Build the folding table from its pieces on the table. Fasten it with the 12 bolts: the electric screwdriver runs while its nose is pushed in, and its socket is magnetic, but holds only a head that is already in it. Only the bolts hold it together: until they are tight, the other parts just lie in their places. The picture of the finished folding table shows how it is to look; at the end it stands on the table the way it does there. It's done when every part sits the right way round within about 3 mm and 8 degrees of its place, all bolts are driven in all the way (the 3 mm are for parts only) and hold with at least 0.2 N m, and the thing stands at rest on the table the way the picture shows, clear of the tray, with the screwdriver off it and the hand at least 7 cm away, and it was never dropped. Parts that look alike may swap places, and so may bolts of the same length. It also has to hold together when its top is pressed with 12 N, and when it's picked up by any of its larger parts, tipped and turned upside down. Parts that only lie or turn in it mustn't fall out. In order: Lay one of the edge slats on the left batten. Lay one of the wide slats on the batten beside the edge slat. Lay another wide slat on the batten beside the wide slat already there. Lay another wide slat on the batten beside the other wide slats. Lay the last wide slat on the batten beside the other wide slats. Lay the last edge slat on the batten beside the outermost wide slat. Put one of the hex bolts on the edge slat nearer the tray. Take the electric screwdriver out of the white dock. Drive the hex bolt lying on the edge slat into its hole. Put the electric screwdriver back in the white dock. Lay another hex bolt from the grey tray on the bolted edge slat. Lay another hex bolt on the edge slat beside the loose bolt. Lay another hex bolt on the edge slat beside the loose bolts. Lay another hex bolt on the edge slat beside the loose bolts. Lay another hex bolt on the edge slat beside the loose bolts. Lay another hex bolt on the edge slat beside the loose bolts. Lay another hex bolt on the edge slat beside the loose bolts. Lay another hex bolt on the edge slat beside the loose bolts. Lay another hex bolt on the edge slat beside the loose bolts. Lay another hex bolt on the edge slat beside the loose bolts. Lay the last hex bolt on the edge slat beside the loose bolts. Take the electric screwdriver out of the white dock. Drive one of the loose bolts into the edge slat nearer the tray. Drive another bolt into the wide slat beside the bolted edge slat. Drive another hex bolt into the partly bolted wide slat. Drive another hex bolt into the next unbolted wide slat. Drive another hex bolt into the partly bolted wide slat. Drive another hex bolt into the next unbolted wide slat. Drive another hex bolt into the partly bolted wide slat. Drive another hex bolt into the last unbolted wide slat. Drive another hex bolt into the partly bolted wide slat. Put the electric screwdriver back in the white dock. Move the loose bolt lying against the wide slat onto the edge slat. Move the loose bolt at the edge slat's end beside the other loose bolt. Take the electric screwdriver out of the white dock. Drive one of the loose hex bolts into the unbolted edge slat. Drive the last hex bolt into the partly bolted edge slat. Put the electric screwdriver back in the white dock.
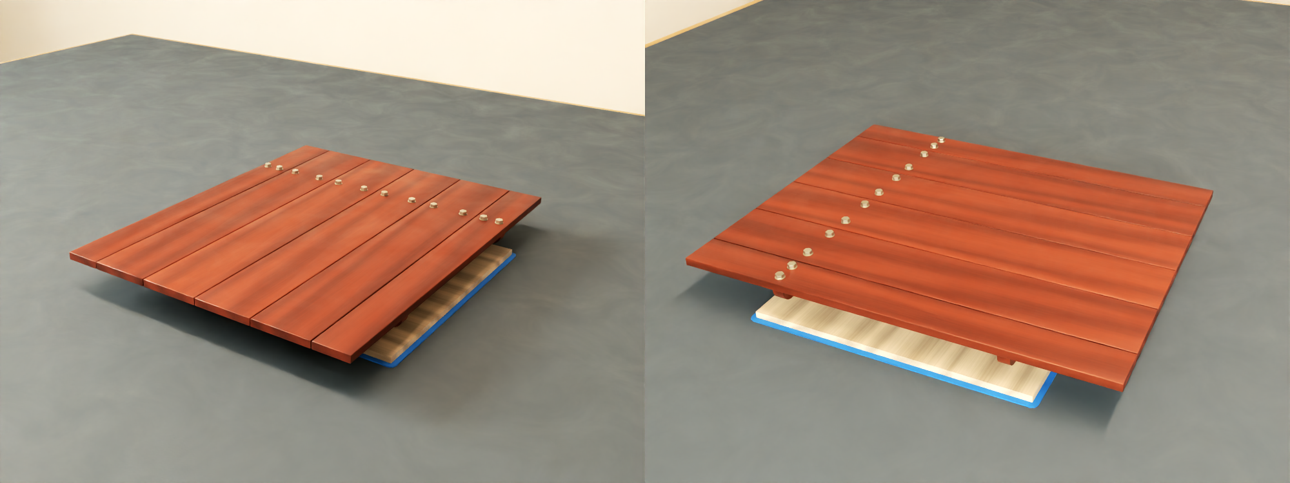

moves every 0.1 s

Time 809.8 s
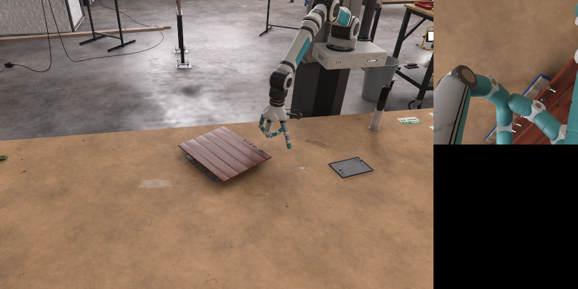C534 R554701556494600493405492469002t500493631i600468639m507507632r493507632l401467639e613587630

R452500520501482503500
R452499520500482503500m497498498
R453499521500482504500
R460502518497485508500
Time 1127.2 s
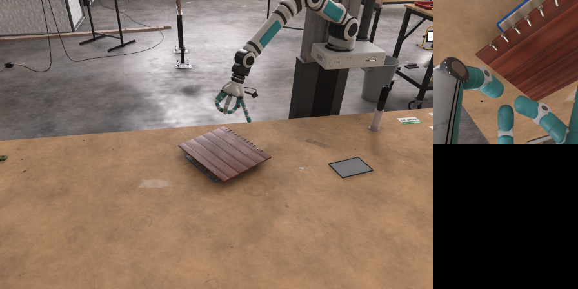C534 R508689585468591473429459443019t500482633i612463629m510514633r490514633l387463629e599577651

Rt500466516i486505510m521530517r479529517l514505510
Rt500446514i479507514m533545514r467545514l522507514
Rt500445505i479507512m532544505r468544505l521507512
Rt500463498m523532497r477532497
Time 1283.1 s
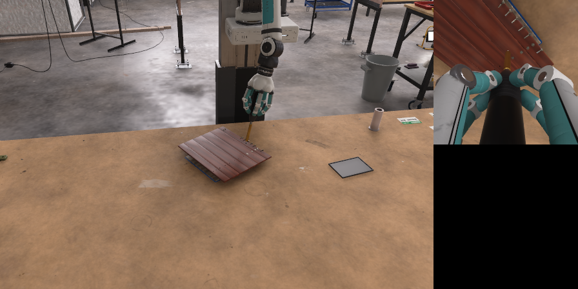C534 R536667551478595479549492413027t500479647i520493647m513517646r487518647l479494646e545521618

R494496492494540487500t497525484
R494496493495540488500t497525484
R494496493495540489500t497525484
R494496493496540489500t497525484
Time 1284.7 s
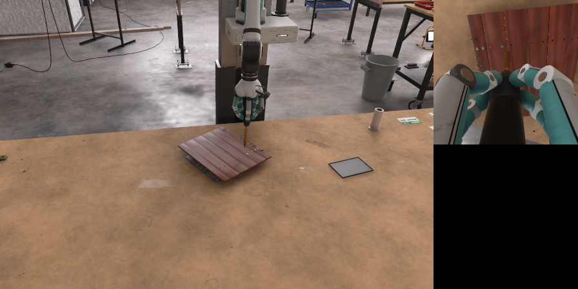C534 R528664537500600496409501542027t500479647i520493647m513517646r487518647l479493646e534529610

R495496492503542495500t497525484
R494498493504541496500t497525484
R495501494504539496500t497525484
R496507495503532497500t497525484
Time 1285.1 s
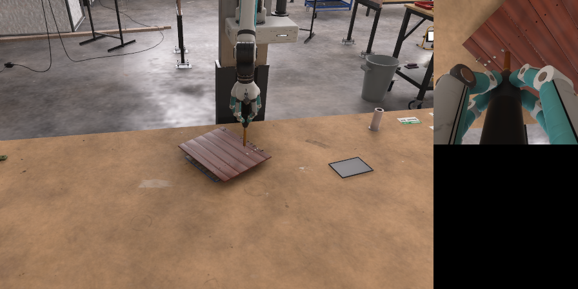C534 R526665533505600501449502586027t500479647i520493647m513517646r487518647l479493646e531532608

R498513498502518499500t497525484
R500515501t497525484
R501508501t497525484m481477481
R500501501499500500500t497525484
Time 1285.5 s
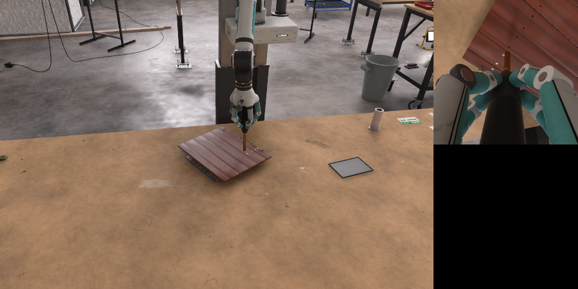C534 R525670533506600502464501593027t500479647i520493647m513517646r487518647l479493646e530536605

Rt497525484
Rt497525484
Rt497525484
Rt497525484
Rt497525484
Rt497525484
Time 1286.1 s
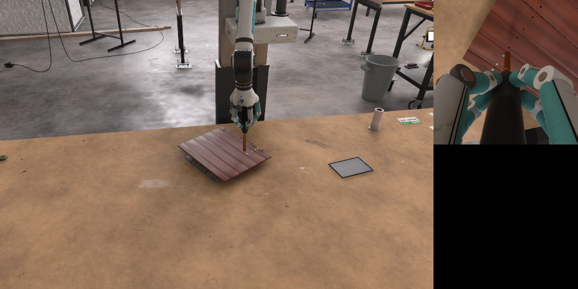C534 R525670533506600501464501593027t500479647i520493647m513517646r487518647l479493646e530536605

Rt497525484
Rt497525484
Rt497525484
R500500500500500501500t497525485
R500502499499500502500t497525485
R500503499499500502500t497525484
R500502500t497525484
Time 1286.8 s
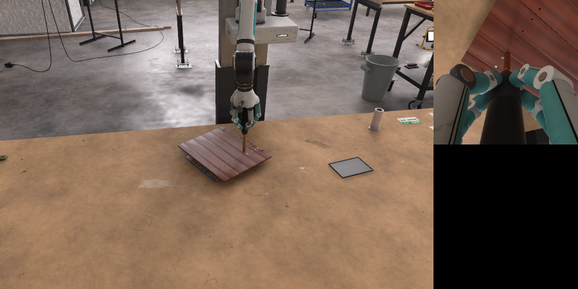C534 R525672532504600501464501593027t500479647i520493647m513517646r487518647l479493646e531537604

R500501500t497525485l534514473
R500501500t497525485
R499502501t497525484
R499503501t497525484
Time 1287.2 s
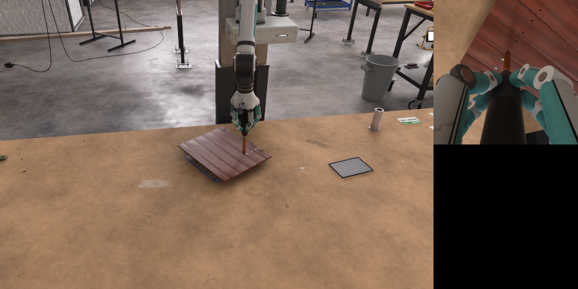C534 R525673532504600500464501593027t500479647i520493647m513517646r487518647l479494646e531538604

Rt497525484
Rt497525484
Rt497525484
Rt497525484
Rt497525484
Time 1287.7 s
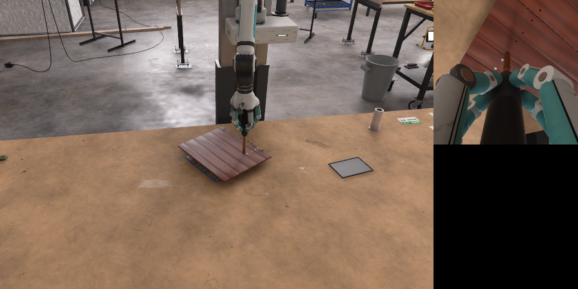C534 R525673532504600500464501593027t500479647i520493647m513517646r487518647l479494646e531538603

Rt497525484
Rt497525484
Rt497525484
Rt497525484
R499498501t497525484
R499497501t497525484
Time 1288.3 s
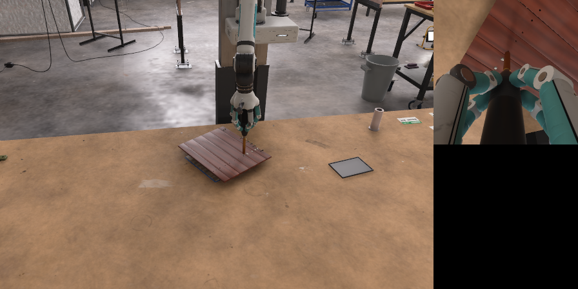C534 R525673532504600500464501593027t500479647i520493647m513517646r487518647l479494646e531538603

R498498501t497525484
Rt497525484i473508482
R499499501t497525484
R499500501t497525484m480478481
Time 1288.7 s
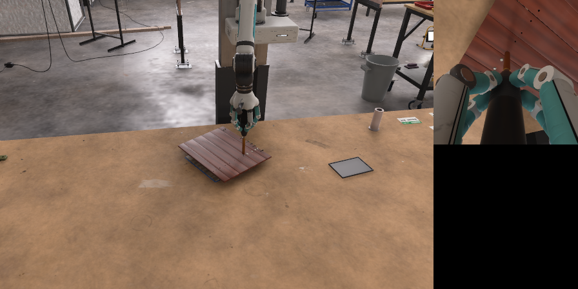C534 R525673532504600500464501593027t500479647i520493647m513517646r487518647l479494646e530538603

R499501500t497525485
Rt497525485
R500499501t497525484m481477481
Rt497525484
Rt497525484
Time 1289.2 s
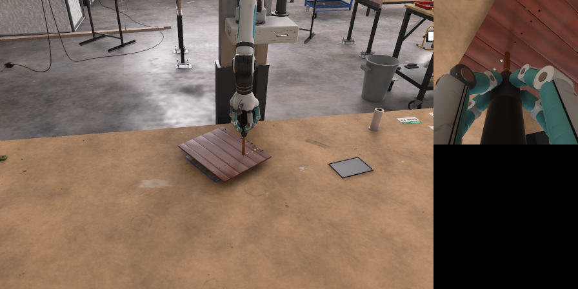C534 R525674532504600500464501593027t500479647i520494647m512518646r487518647l479493646e530539603

Rt497525484
Rt497525485l534514474
Rt497525485
Rt497525485
R499500501t497525485i473507482
R499503502t497525484
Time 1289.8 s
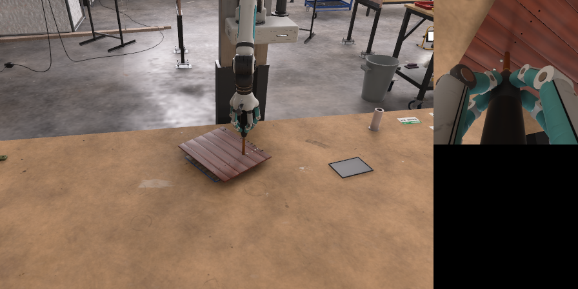C534 R525674532504600500464501593027t500479647i520494647m512518646r487518647l479493646e530539603

R499505502t497525484
R500504502t497525485
R500505502t497525485
Rt497525485
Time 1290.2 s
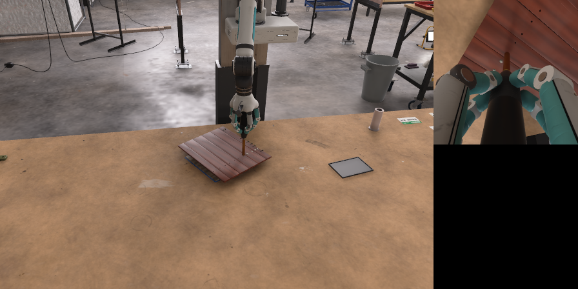C534 R525676532504600500464501593027t500479647i520493647m513517646r487518647l479494646e530540602

R500504502t497525485
R500504502t497525485
R500504502t497525485
R500505502t497525485
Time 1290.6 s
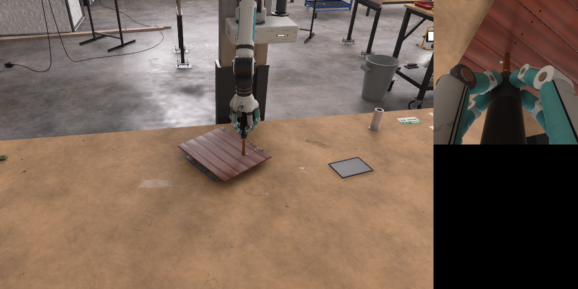C534 R525676532504600500464501593027t500479647i520493647m512517646r487518647l479494646e530540602

Rt497525485
R500506502t497525485
Rt497525485
R500507503t497525485
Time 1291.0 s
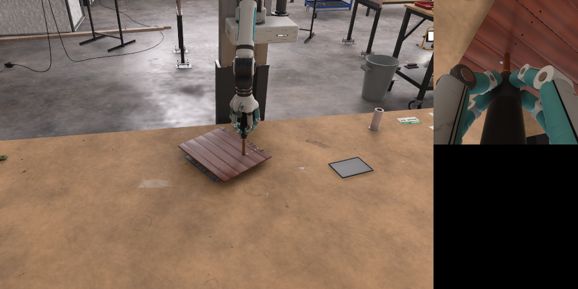C534 R525676532504600500464501593027t500479647i520493647m512518646r487518647l479494646e530540602

R500508503t497525485
Rt497525485
R500509503t500526484i467511476m480472476r521471476l534511476
hold
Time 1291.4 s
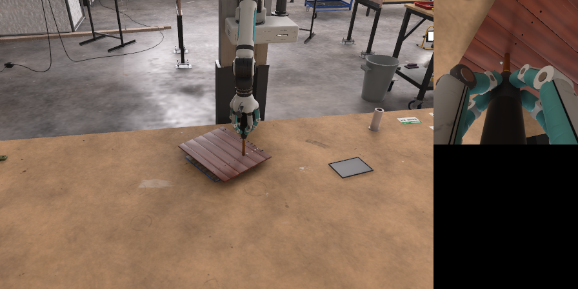C534 R525676532504600500464501593027t500479647i520494646m513517646r487518647l479494646e530541602

R500509504
R500510503
R500511503
hold
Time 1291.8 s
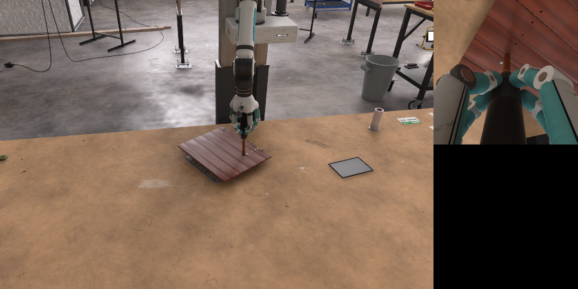C534 R525676531504600500464501593027t500480647i520493646m513517646r488518647l479494646e530541602

R500512504
hold
R500512504
R499513504r520470475
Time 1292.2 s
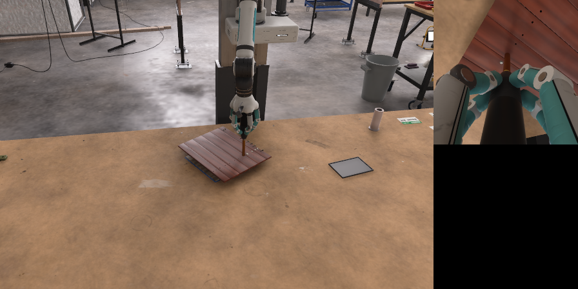C534 R525677532504600500464502593027t500480647i520493646m513517646r488518646l479494646e530541602

hold
R500514504
hold
R500514504
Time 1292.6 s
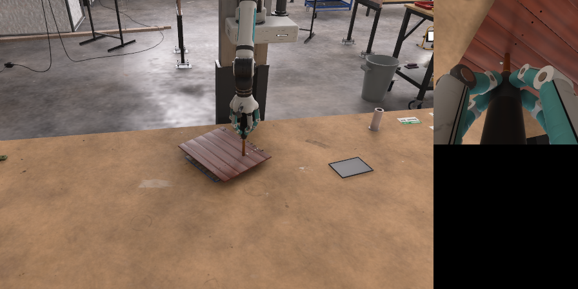C534 R525677532504600500464502593027t500479647i520493646m513517646r488518646l479494646e530541602

R500515504
hold
hold
hold
